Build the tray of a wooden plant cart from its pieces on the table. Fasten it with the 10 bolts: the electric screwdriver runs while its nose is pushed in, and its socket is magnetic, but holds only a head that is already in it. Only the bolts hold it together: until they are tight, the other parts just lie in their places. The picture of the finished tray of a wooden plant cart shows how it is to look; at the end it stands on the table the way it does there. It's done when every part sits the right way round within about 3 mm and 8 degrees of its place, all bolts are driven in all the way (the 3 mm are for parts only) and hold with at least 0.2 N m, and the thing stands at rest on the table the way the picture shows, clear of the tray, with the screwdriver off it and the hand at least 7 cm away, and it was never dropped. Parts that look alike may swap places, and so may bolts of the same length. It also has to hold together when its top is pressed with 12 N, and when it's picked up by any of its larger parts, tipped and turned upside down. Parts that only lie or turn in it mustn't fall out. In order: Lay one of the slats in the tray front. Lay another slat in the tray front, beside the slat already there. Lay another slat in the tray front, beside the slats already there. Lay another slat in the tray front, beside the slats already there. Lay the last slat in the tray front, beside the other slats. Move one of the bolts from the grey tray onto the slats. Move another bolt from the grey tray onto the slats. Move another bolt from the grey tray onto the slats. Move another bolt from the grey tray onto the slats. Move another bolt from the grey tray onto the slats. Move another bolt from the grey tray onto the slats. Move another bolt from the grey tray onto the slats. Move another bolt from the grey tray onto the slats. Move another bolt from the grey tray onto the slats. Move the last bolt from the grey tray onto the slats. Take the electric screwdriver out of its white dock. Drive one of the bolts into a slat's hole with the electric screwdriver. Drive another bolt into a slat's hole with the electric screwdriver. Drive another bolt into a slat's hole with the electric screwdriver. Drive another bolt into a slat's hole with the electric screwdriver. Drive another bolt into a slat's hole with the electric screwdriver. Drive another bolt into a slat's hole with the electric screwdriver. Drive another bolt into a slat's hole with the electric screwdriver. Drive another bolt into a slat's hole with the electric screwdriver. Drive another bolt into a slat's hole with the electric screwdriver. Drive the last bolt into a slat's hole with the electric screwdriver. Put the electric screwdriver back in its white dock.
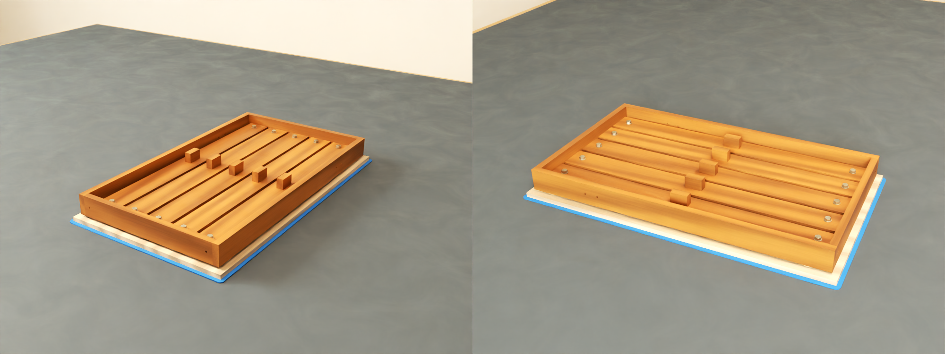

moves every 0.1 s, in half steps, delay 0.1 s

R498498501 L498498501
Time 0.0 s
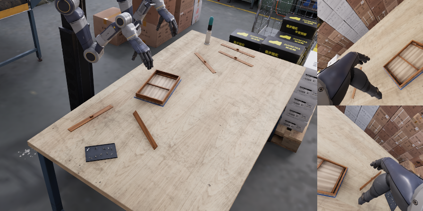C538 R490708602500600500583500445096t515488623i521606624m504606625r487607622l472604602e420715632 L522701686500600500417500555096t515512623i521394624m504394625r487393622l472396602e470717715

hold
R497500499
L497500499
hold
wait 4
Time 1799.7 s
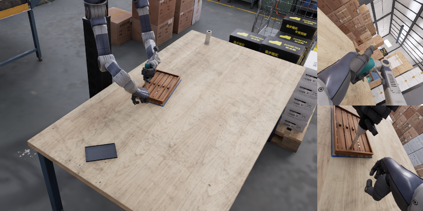C538 R490763582500600500588500547004t518533606i518561608m506544575r490540566l479539560e438731633 L487725609425477438436502577000t565403578i521459586m505467576r489470568l470450577e497739737

hold
L501508502
hold
hold
hold
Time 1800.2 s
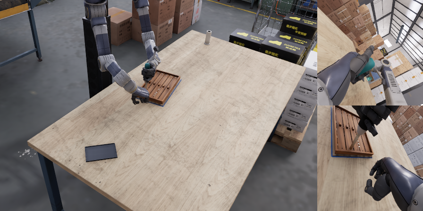C538 R490763582500600500588500547004t518533606i518561608m506544575r490540566l479539560e438731633 L487726609425477438436502577000t565403578i521459586m505467576r489470568l470450577e496739737

hold
hold
hold
L500508504
hold
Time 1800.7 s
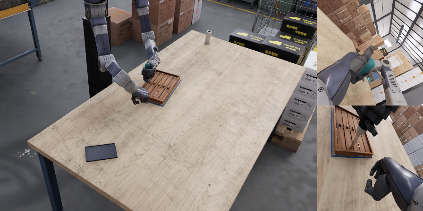C538 R490763582500600500588500547004t518533606i518561608m506544575r490540566l479539560e438731633 L487726609425477438436502577000t565403578i521459586m505467576r489470568l470450577e496739737

hold
hold
hold
hold
hold
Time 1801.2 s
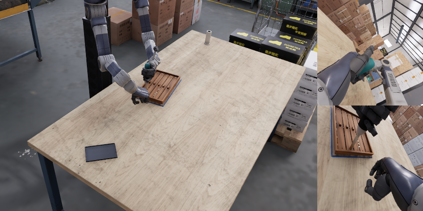C538 R490763582500600500588500547004t518533606i518561608m506544575r490540566l479539560e438731633 L487726609425477438436502577000t565403578i521459586m505467576r489470568l470450577e496739737

hold
hold
L502508503
hold
hold
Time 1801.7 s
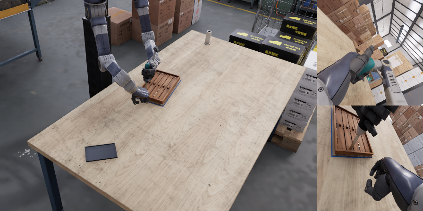C538 R490763582500600500588500547004t518533606i518561608m506544575r490540566l479539560e438731633 L487726609425477438436502577000t565403578i521459586m505467576r489470568l470450577e496739737

hold
L499508503
hold
hold
L502508503
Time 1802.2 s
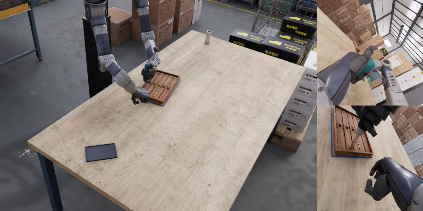C538 R490763582500600500588500547004t518533606i518561608m506544575r490540566l479539560e438731633 L487726609425477438436502577000t565403578i521459586m505467576r489470568l470450577e496739737

hold
hold
hold
hold
hold
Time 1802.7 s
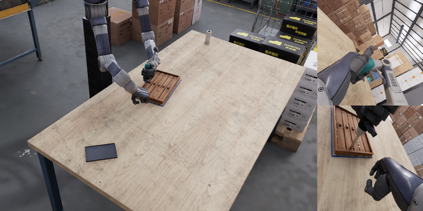C538 R490763582500600500588500547004t518533606i518561608m506544575r490540566l479539560e438731633 L487726609425477438436502577000t565403578i521459586m505467576r489470568l470450577e496739737

hold
hold
Ll501501499
Li500501494
hold
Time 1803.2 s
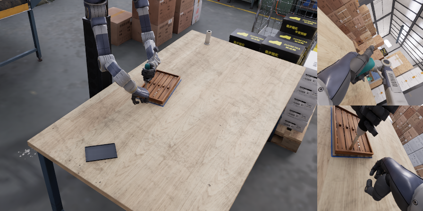C538 R490763582500600500588500547004t518533606i518561608m506544575r490540566l479539560e438731633 L487726609425477438436502577000t565404578i521459586m505467576r489470568l471450577e496739737

hold
Ll500501499
hold
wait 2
Lm500499494
hold
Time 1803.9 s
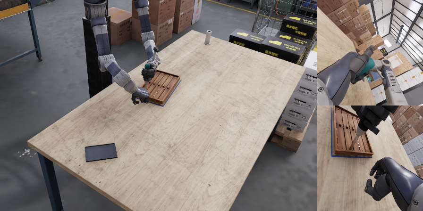C538 R490763582500600500588500547004t518533606i518561608m506544575r490540566l479539560e438731633 L487726609425477438436503577000t565404578i521459586m505467576r489471568l471450577e496739737

hold
Lr500499496
L500506504
L500500504
L514498503501500509500
L542496502502500525500i500500494
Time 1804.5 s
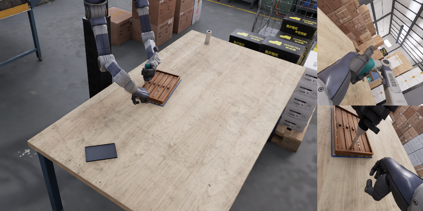C538 R490763582500600500588500547004t518533606i518561608m506544575r490540566l479539560e438731633 L487726609425477438436502577000t565404578i521459585m505467575r489471567l471450577e496739737

L559498500504500536500e500496488
L564500500503500538500
L559504500502500537500
L558508501501500535500e497494483
L549508502502500529500
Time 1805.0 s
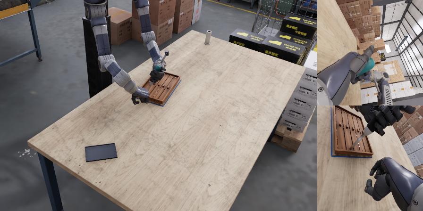C538 R490763582500600500588500547004t518533606i518561608m506544575r490540566l479539560e438731633 L503725608436454438439480577000t565403578i521459585m505468575r489471567l471451577e497738734

L532504501501500521500
L514494503
L493480504501500494500
L484474505501500487500
L486482504500500486500
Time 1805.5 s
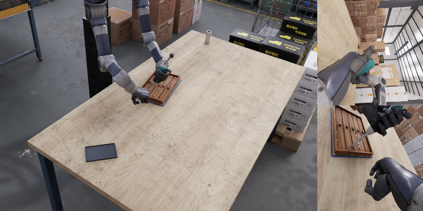C538 R490763582500600500588500547004t518533606i518561608m506544575r490540566l479539560e438731633 L508724608441449438441474577000t564403578i521460585m505468575r489471567l471451577e496737733

L486490504498500482500
L485492507498500478500
L484492508499500472500m500499494
L481492507499500468500
L481492507497500469500i501500494
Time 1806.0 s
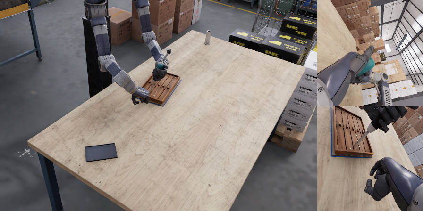C538 R490763582500600500588500547004t518533606i518561608m506544575r490540566l479539560e438731633 L504722609432462438437488577000t564403578i521460585m505468575r489471567l471451577e497738734

L483492506498500471500l500501499
L486496504498500475500
L490500504499500484500i500500494
L495504503499500491500
L498502504
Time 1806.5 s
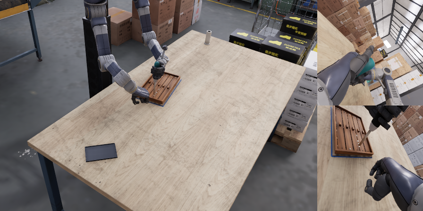C538 R490763582500600500588500547004t518533606i518561608m506544575r490540566l479539560e438731633 L500723610425476439436503577000t564403578i521460585m505468575r489471567l471451577e498738735

Ll500501499
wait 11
Lm500499494
hold
hold
Li500500494
Lr500499496
hold
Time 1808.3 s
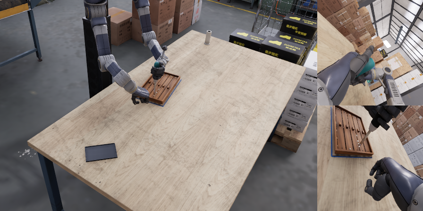C538 R490763582500600500588500547004t518533606i518561608m506544575r490540566l479539560e438731633 L500723610425476439436503577000t564403578i521460584m505468574r489471567l471452576e497738735

hold
Li501500494
hold
hold
hold
Li500500494m501498494
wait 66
L498500501
L498504501
L498504501
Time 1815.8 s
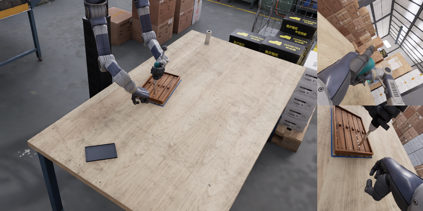C538 R490763582500600500588500547004t518533606i518561608m506544575r490540566l479539560e438731633 L500723610425476439436503577000t564403578i521461584m505468574r489471566l471452576e497738735

hold
hold
L499498503
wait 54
L498496501
hold
hold
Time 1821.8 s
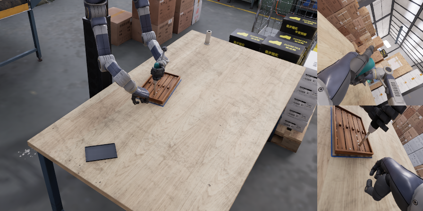C538 R490763582500600500588500547004t518533606i518561608m506544575r490540566l479539560e438731633 L500724609425476439436503577000t564403578i521461584m505468574r489471566l471452576e497738734

L499498503
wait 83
L499500503
L498502501
L498502501
L497500502
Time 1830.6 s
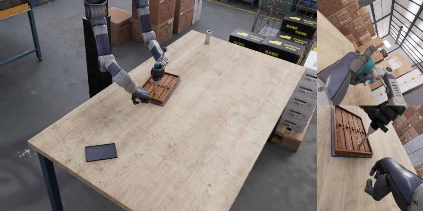C538 R490763582500600500588500547004t518533606i518561608m506544575r490540566l479539560e438731633 L500725609425476439436503577000t564403578i521461584m505468574r489471566l471452576e497738734

L497500502
L497502502
L498504501l500501499
hold
L499504503
hold
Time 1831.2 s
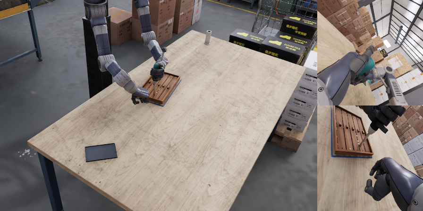C538 R490763582500600500588500547004t518533606i518561608m506544575r490540566l479539560e438731633 L499725609425477439436504577000t564403578i521461584m505468574r489471566l471452576e497737734

hold
hold
L500506504
hold
hold
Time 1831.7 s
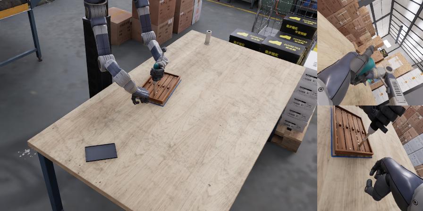C538 R490763582500600500588500547004t518533606i518561608m506544575r490540566l479539560e438731633 L499725609425477439436504577000t564403578i521461584m505468574r489471566l471452576e497737734

L499504503
hold
hold
hold
hold
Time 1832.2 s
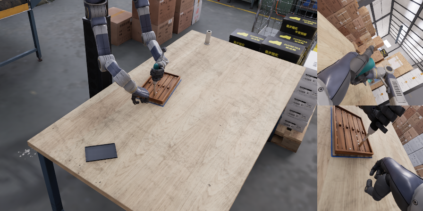C538 R490763582500600500588500547004t518533606i518561608m506544575r490540566l479539560e438731633 L499726609424477439436504577000t564403578i521461584m505468574r489471566l471452576e497737734

hold
L500506504
hold
hold
hold
L499506503
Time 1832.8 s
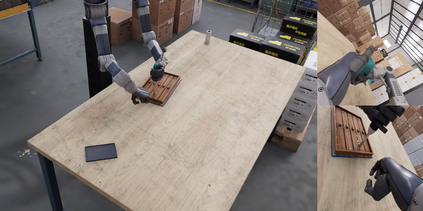C538 R490763582500600500588500547004t518533606i518561608m506544575r490540566l479539560e438731633 L499726609424477439436504577000t564403578i521461584m505468574r489471566l471452576e497738734

hold
L502502503
L503500505
L503500505
Ll500501498
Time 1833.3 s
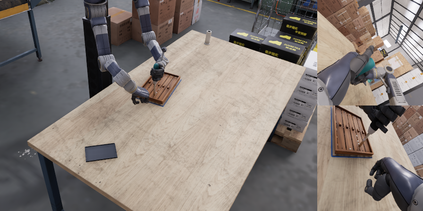C538 R490763582500600500588500547004t518533606i518561608m506544575r490540566l479539560e438731633 L499725609424477439436504577000t564403578i521461584m505468574r489471566l471452576e497738734

hold
hold
L500502504
hold
hold
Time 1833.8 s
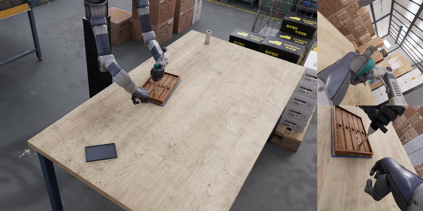C538 R490763582500600500588500547004t518533606i518561608m506544575r490540566l479539560e438731633 L500725609425476439436504577000t564403578i521461584m505468574r489471566l471453576e497738734

hold
hold
hold
hold
hold
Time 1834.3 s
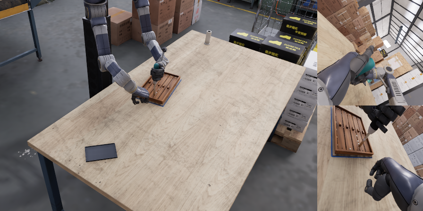C538 R490763582500600500588500547004t518533606i518561608m506544575r490540566l479539560e438731633 L500725609425476439436504577000t564403578i521461584m505468574r489471566l471453576e497738734

hold
hold
hold
hold
hold
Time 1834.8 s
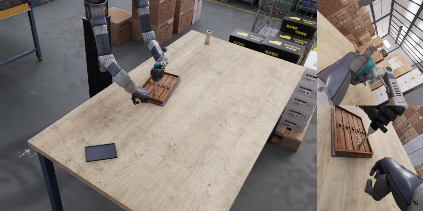C538 R490763582500600500588500547004t518533606i518561608m506544575r490540566l479539560e438731633 L500725609425476439436504577000t564403578i521461584m505468574r489471566l471453576e497738734

hold
hold
hold
hold
hold
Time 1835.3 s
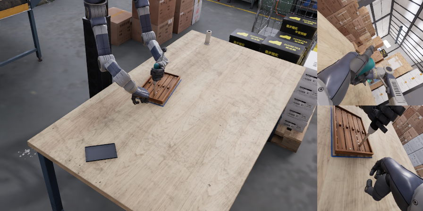C538 R490763582500600500588500547004t518533606i518561608m506544575r490540566l479539560e438731633 L500725609425476439436504577000t564403578i521461584m505468574r489471566l471453576e497738734

hold
hold
hold
hold
hold
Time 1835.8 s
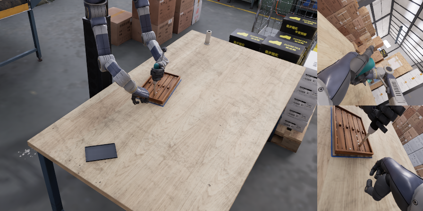C538 R490763582500600500588500547004t518533606i518561608m506544575r490540566l479539560e438731633 L500725609425476439436504577000t564403578i521461584m505468574r489471566l471453576e497738734

hold
hold
hold
hold
hold
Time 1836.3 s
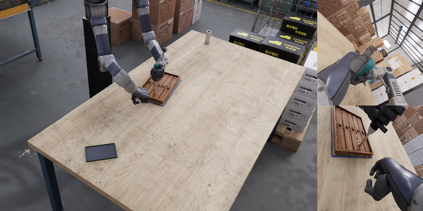C538 R490763582500600500588500547004t518533606i518561608m506544575r490540566l479539560e438731633 L500725609425476439436504577000t564403578i521461584m505468574r489471566l471453576e497738734

hold
hold
hold
hold
hold
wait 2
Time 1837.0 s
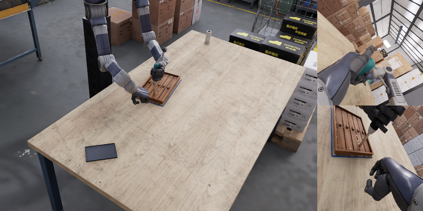C538 R490763582500600500588500547004t518533606i518561608m506544575r490540566l479539560e438731633 L500725609425476439436504577000t564403578i521461584m505468574r489471566l471453576e497738734

hold
hold
hold
hold
hold
hold
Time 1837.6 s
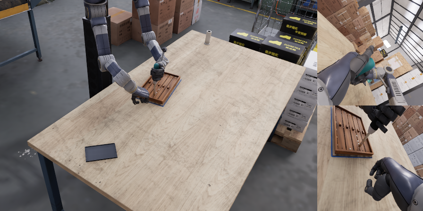C538 R490763582500600500588500547004t518533606i518561608m506544575r490540566l479539560e438731633 L500725609425476439436504577000t564403578i521461584m505468574r489471566l471453576e497738734

hold
hold
hold
hold
hold
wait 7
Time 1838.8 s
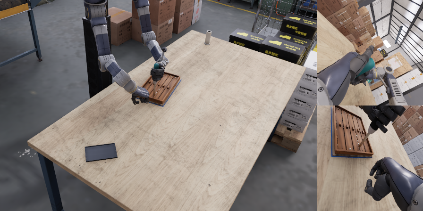C538 R490763582500600500588500547004t518533606i518561608m506544575r490540566l479539560e438731633 L500725609425476439436504577000t564403578i521461584m505468574r489471566l471453576e497738734

hold
hold
hold
hold
L502498503
L502496503
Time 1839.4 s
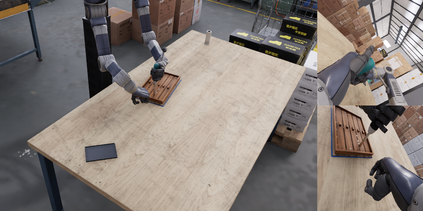C538 R490763582500600500588500547004t518533606i518561608m506544575r490540566l479539560e438731633 L500725609425476439436504577000t564403578i521461584m505468574r489471566l471453576e497738734

L500494504
L500492504
L499492503
hold
hold
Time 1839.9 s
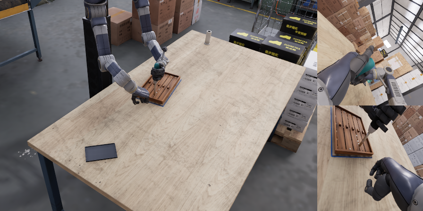C538 R490763582500600500588500547004t518533606i518561608m506544575r490540566l479539560e438731633 L500725609425476438436503577000t564403578i521461584m505468574r489471566l471453576e497738734

hold
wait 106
L499500503
L499502503
L497502502
L497500502
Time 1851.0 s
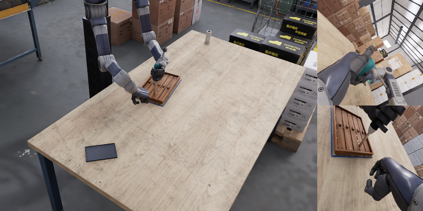C538 R490763582500600500588500547004t518533606i518561608m506544575r490540566l479539560e438731633 L500725609425476439436503577000t564403578i521461584m505468574r489471566l471453576e497738734

L497502502
L497504502
hold
hold
L499504503r500499496
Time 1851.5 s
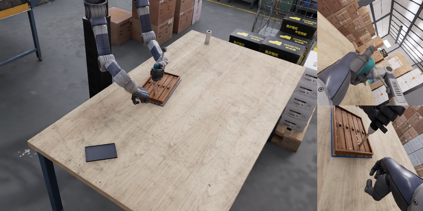C538 R490763582500600500588500547004t518533606i518561608m506544575r490540566l479539560e438731633 L499725609425477439436504577000t564403578i521461584m505468574r489471566l471453576e497738734

hold
L499504503
hold
hold
L499506503
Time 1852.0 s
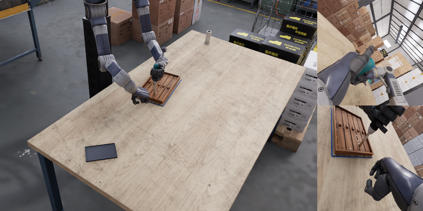C538 R490763582500600500588500547004t518533606i518561608m506544575r490540566l479539560e438731633 L499725609424477439436504577000t564403578i521461584m505469574r489471566l471453576e497738734

hold
hold
hold
hold
hold
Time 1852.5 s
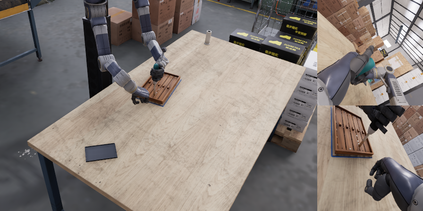C538 R490763582500600500588500547004t518533606i518561608m506544575r490540566l479539560e438731633 L499726609424477439436504577000t564403578i521461584m505469574r489471566l471453576e497738734

hold
L500506504
hold
hold
hold
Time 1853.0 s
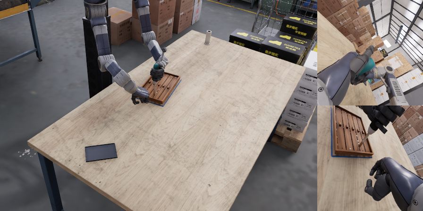C538 R490763582500600500588500547004t518533606i518561608m506544575r490540566l479539560e438731633 L499726609424477439436504577000t564403578i521461584m505469574r489471566l471453576e497738734

hold
hold
L499502503
L500500504
L503498505
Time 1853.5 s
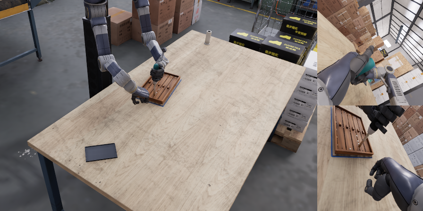C538 R490763582500600500588500547004t518533606i518561608m506544575r490540566l479539560e438731633 L499726609425477438436504577000t564403578i521461584m505469574r489471566l471453576e497738734

hold
L500498504
hold
hold
L499498503
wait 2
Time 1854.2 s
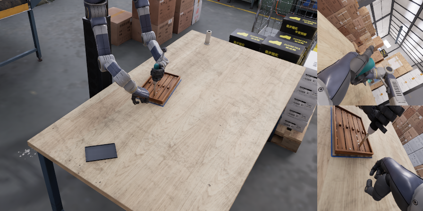C538 R490763582500600500588500547004t518533606i518561608m506544575r490540566l479539560e438731633 L500726609425476439436504577000t564403578i521461584m505469574r489471566l471453576e497738734

hold
hold
hold
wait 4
Lm500498494
hold
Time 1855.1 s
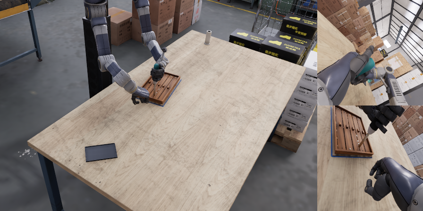C538 R490763582500600500588500547004t518533606i518561608m506544575r490540566l479539560e438731633 L500726609425476439436504577000t564403578i521461584m505469574r489471566l471453576e497738734

hold
hold
hold
Li500500494
hold
hold
